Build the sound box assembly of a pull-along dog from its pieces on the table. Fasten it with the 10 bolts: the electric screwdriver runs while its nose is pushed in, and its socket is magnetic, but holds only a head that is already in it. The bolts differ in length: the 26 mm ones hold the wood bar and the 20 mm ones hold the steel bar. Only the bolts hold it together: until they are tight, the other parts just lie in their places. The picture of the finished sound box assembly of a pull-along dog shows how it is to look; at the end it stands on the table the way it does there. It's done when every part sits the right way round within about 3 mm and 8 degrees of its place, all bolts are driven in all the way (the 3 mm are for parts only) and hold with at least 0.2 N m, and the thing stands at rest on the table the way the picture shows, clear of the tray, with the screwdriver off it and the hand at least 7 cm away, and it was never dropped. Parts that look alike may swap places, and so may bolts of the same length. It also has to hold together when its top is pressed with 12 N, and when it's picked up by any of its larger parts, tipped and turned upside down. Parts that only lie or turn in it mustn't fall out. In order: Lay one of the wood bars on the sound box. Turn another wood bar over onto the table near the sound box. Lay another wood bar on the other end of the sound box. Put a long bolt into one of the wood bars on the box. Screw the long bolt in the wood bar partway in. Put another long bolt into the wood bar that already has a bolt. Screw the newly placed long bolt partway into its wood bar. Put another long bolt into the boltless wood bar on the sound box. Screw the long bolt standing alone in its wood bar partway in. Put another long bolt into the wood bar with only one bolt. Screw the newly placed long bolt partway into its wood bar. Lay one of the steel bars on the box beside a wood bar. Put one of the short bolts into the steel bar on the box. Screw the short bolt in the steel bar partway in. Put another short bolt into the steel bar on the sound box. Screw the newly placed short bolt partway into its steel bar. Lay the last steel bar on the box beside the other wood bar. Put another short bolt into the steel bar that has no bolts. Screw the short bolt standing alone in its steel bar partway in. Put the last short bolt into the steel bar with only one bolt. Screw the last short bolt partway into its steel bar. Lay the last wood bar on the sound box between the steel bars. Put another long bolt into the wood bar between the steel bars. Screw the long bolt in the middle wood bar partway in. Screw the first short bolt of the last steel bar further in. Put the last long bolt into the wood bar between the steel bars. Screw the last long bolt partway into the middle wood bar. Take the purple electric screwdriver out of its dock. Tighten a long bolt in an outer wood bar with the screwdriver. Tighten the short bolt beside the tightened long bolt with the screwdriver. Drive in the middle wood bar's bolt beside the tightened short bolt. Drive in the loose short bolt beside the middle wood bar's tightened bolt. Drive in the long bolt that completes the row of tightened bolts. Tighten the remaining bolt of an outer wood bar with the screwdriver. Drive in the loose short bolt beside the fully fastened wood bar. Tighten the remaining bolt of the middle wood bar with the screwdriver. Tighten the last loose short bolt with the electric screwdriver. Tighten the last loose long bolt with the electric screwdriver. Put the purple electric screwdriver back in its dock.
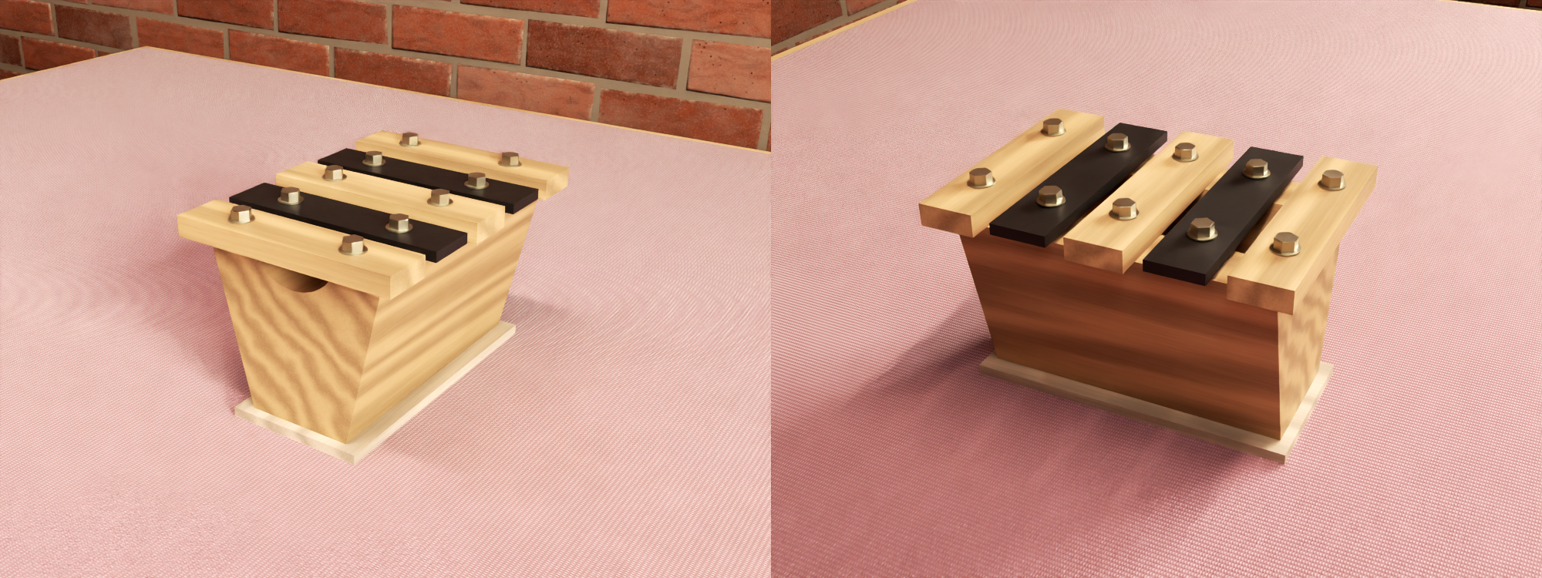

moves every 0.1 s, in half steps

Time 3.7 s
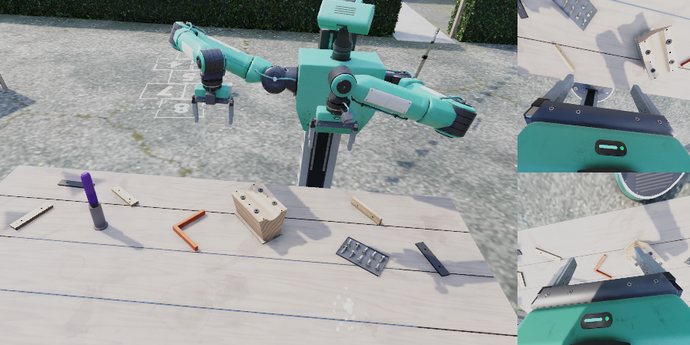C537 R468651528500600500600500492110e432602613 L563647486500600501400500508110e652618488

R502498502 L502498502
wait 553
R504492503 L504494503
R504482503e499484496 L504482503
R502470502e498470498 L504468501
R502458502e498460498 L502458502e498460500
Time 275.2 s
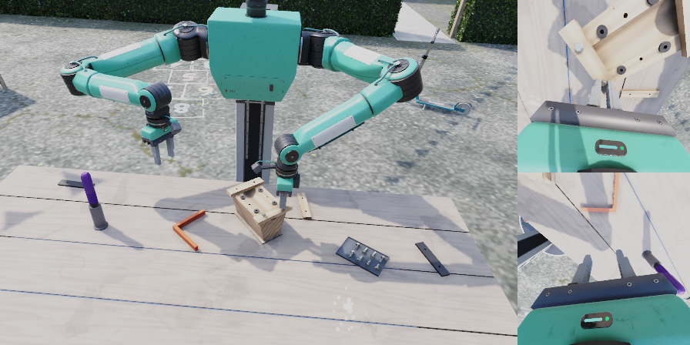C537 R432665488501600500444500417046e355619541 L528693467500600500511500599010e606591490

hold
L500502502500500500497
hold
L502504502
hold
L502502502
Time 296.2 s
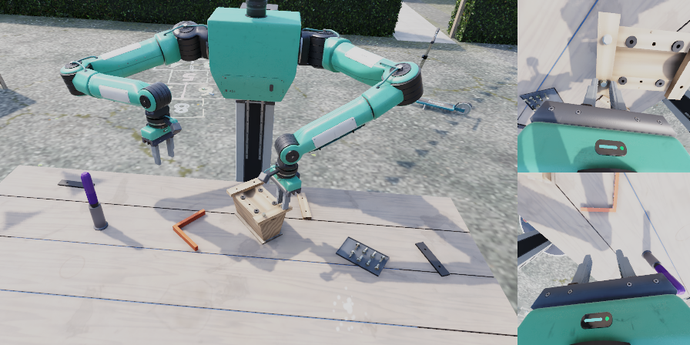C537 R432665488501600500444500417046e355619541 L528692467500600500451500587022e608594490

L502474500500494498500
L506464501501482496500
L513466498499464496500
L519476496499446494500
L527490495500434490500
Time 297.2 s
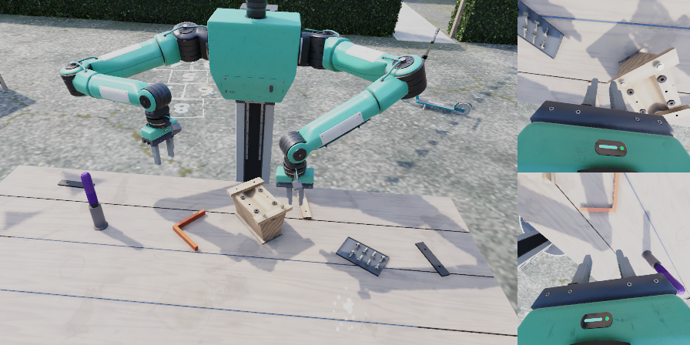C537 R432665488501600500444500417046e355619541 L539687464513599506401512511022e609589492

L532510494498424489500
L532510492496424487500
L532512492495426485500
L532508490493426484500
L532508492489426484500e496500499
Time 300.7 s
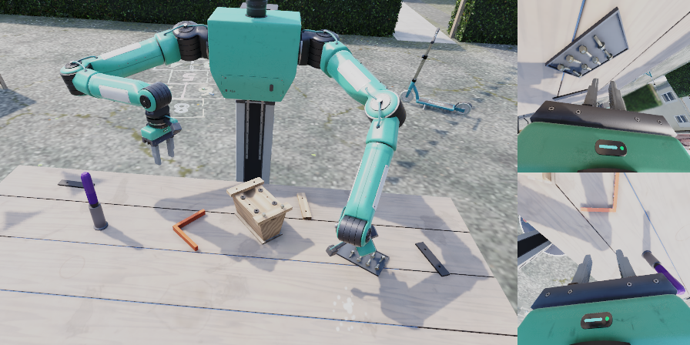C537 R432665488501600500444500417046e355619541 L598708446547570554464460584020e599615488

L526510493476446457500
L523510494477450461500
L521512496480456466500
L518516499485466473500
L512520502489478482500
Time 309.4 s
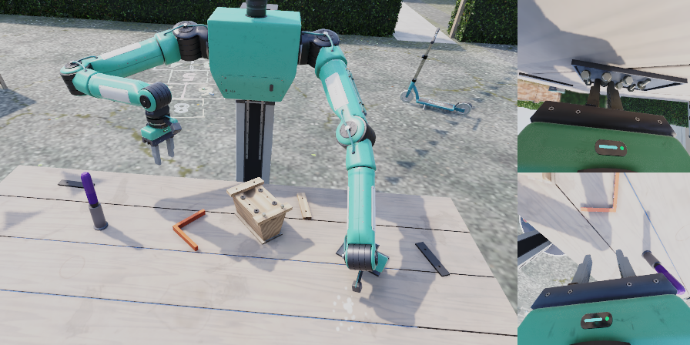C537 R432665488501600500444500417046e355619541 L604722443546565561421500561013e582636489

L501484504500502502500
L501468506501502504500
L494450511500504510500
L479440516501506518500
L459438525501508525500
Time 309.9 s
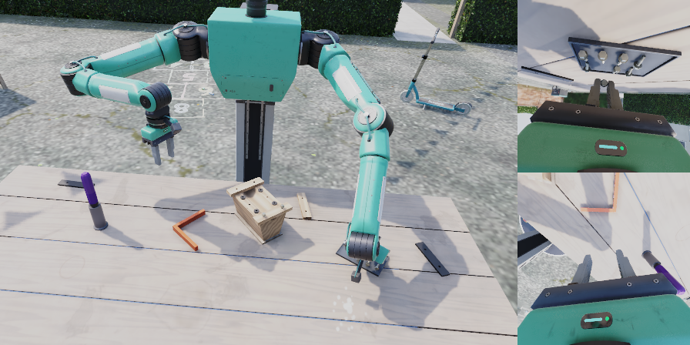C537 R432665488501600500444500417046e355619541 L602713445543568559423494564013e595622488

L437442533503510529500
L424446536502512531500
L416446537502514533500
L416450535501514535500
L418456533501514535500
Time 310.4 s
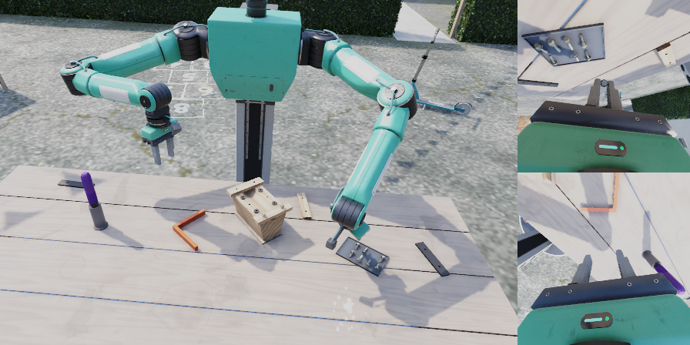C537 R432665488501600500444500417046e355619541 L582699454530578555437473573013e608607491

L418458535499516535500
L416458535497518536500
L410460536497520538500
L407466537495520538500
L407472539493520537500e506492503
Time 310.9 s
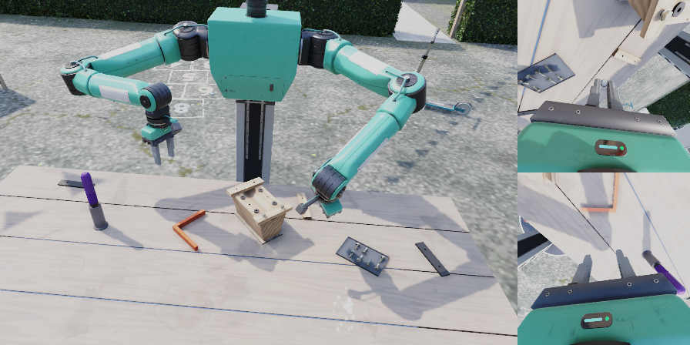C537 R432665488501600500444500417046e355619541 L559689463511587549463458583013e615602494

L407474539493520537500
L407476539491522537500
L405478539489522537500
L407480537489522537500
L409484540487524538500
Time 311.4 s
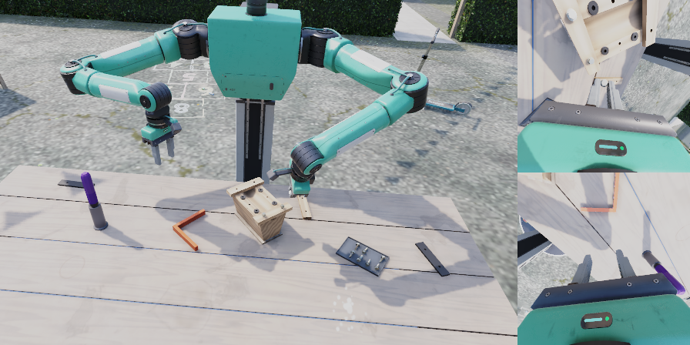C537 R432665488501600500444500417046e355618541 L533683473491591540495459591013e615602494

L409488541485524538500
L407490541483522535500
L405496539481522535500
L406504533479524535500
L410506532479522533500e470526486
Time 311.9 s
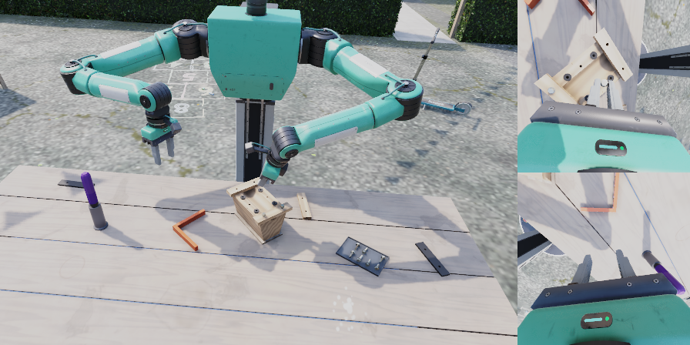C537 R432665488501600500444500417046e355618541 L508681483469590530527478594013e612608493

L416506533480520529500
L429504531483518525500
L446502528486514520500
L466510520491508513500
L484516509497504507500
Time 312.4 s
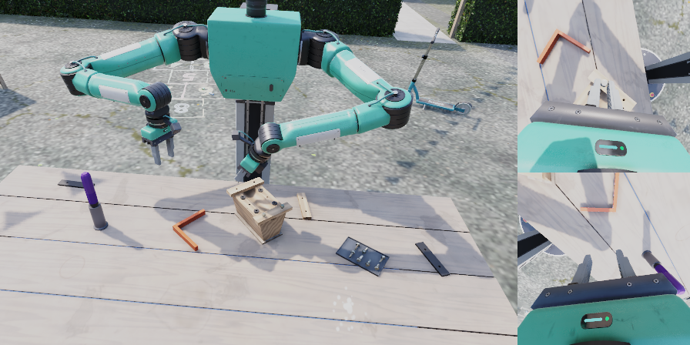C537 R432665488501600500444500417046e355619541 L491683490455586523542498591013e605613490

L495520505
L500520502
L502514502
hold
hold
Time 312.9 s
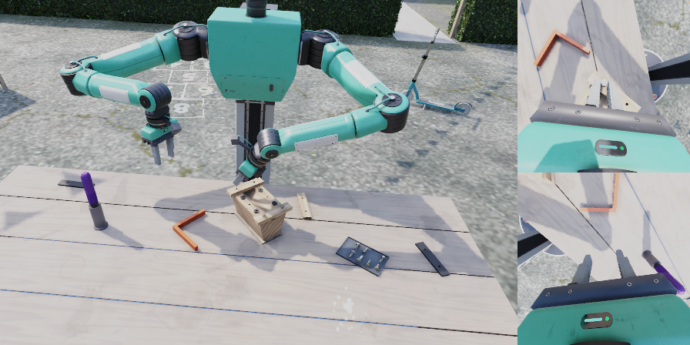C537 R432665488501600500444500417046e355619541 L490687491454586523543499590013e604616490

hold
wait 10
L502500500498500500500
L500504500
L500506502
L502506502
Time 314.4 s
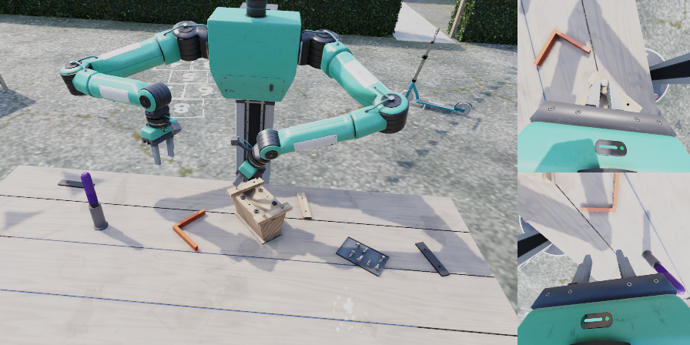C537 R432665488501600500444500417046e355619541 L490689490454586522543500590013e604616490

L504504501
L504502501
L504500503
L501500504
hold
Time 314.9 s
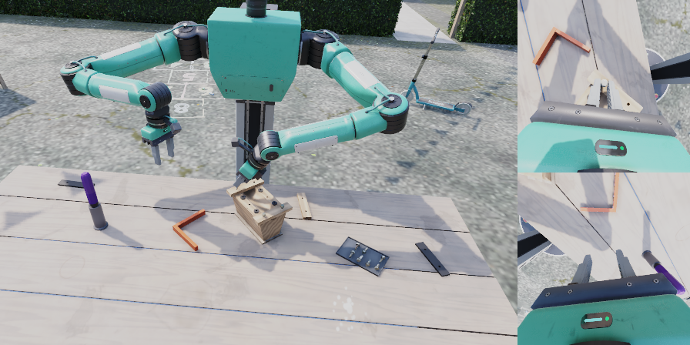C537 R432665488501600500444500417046e355619541 L490689491454586522543500590013e604617491

L500500502
hold
L502502502
L502502502
L504504503
L504504503
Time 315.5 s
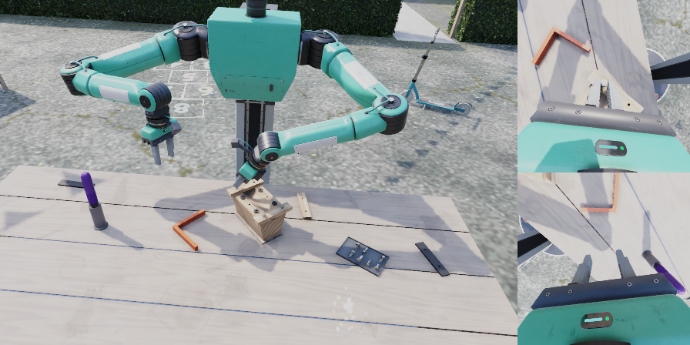C537 R432665488501600500444500417046e355619541 L490690491454586522543500590013e604618491

L504506503
L504506503
L502506502
L502506502
L502506502
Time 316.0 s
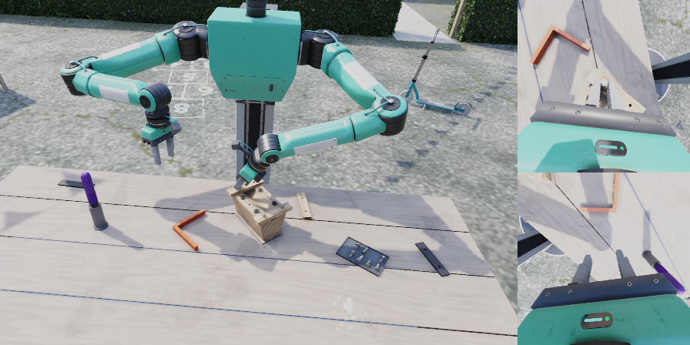C537 R432665488501600500444500417046e355619541 L490692491454586522543500590013e604619491

L502506502
hold
hold
hold
hold
L502498502500500502515
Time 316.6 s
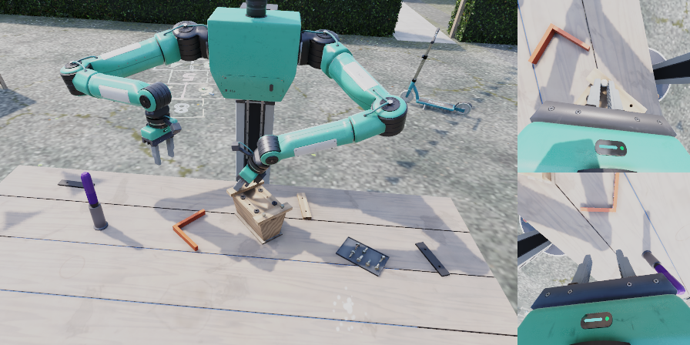C537 R432665488501600500444500417046e355619541 L490693491454586522543500590014e604619491

L502498502500500502507
hold
L502498502
hold
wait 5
L502498502497500495505
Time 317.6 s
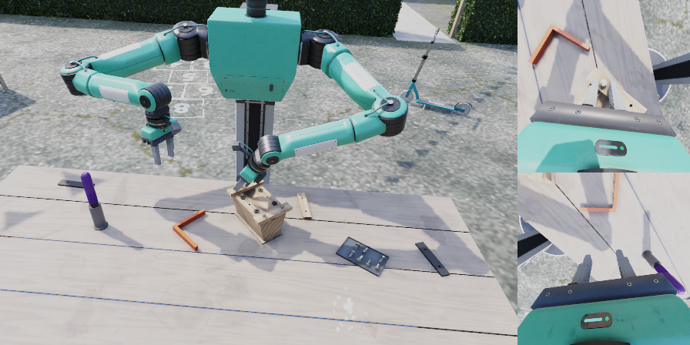C537 R432665488501600500444500417046e355619541 L491693491454586522543500590020e604619491

L500496502491500482500
L500494502487500473500
L498494502486500469500e441452470
L500496502484500466500
L502496502484500466500
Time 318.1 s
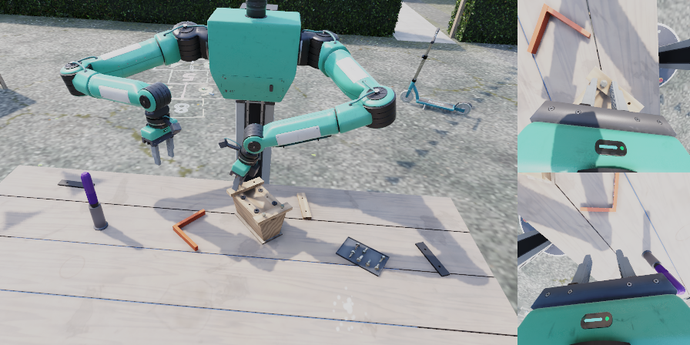C537 R432665488501600500444500417046e355619541 L490693491478597511543500590025e592610485

L502498502484500468500
L502500502484500468500
L500498502485500473500
L500496500491500484500
hold
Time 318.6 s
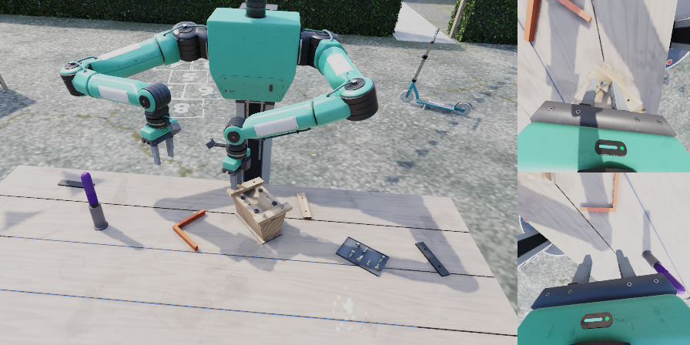C537 R431665488501600500444500417046e355619541 L490692491500600499543501590025e576603481

hold
hold
hold
L502500502
hold
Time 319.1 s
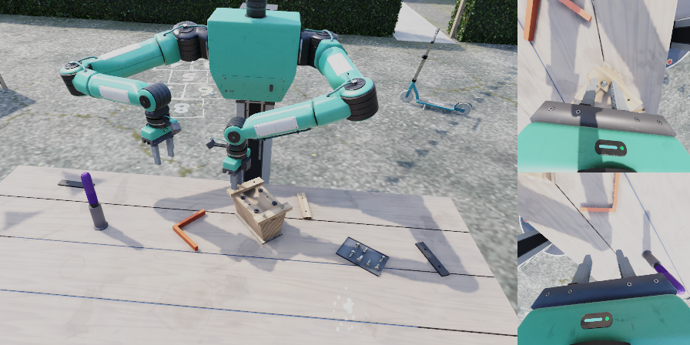C537 R431665488501600500444500417046e355619541 L490693491500600499543501590025e576603481

hold
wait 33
L502498502500500500492
hold
L504500501500500500490
hold
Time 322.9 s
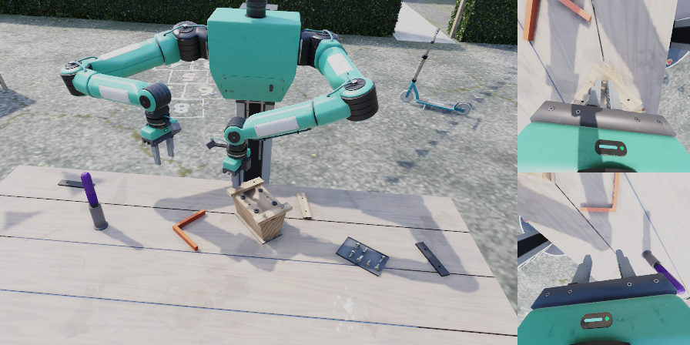C537 R432665488501600500444500417046e355619541 L490693491500600500543500590011e576603481

hold
L504502503
L504502503500500500497
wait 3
L502502502500504498500
L502502502500536498500
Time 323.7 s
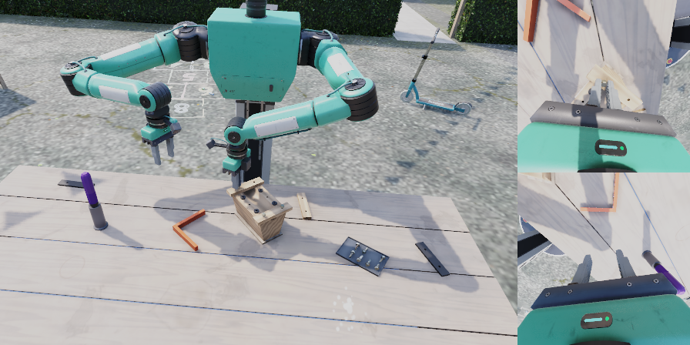C537 R432665488501600500444500417046e355619541 L490693491500600500547500588010e576603481

L504502503500572500500
L504502503500592500500
L504502503498596500500
L502502502498596500500
L502502502500598498500
